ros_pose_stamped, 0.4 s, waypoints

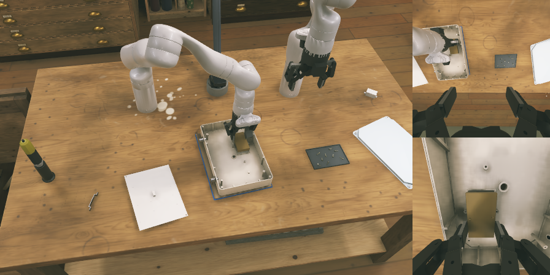R 330 36 62, 1 0 -100, 10 -100 0, 48. L 411 207 383, 0 0 -100, 0 100 0, 85. Camera 1148 -214 1131, -61 8 -79, 14 99 0
right_pose: {position: {x: 0.3299, y: 0.0363, z: 0.0616}, orientation: {x: 0.999, y: 0.049, z: 0.003, w: 0.001}}
right_gripper: {position: 0.0478}
left_pose: {position: {x: 0.4109, y: 0.2067, z: 0.3834}, orientation: {x: 0.000, y: 1.000, z: -0.002, w: 0.001}}
left_gripper: {position: 0.0854}

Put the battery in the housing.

right_pose: {position: {x: 0.3305, y: 0.0358, z: 0.0502}, orientation: {x: 0.999, y: 0.053, z: 0.004, w: -0.004}}
right_gripper: {position: 0.0381}
left_pose: {position: {x: 0.4109, y: 0.2066, z: 0.3834}, orientation: {x: 0.000, y: 1.000, z: -0.002, w: 0.001}}
